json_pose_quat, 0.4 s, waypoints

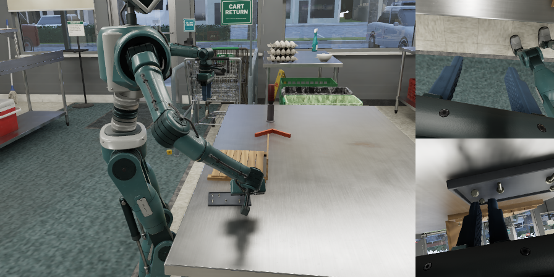R 364 -316 21, 14 79 -60, -99 17 0, 10. L 373 336 230, 0 0 -100, -50 -86 1, 56. Base. Camera -9 -1483 631, 19 93 -32, 98 -21 -2
{"right": {"position": [0.364, -0.316, 0.021], "rotation": [0.342, -0.576, 0.685, 0.286], "gripper": 0.010}, "left": {"position": [0.373, 0.336, 0.230], "rotation": [0.002, 0.966, -0.260, -0.002], "gripper": 0.056}, "base": [0.000, 0.000, 0.000]}

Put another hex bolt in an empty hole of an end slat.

{"right": {"position": [0.364, -0.316, 0.018]}}
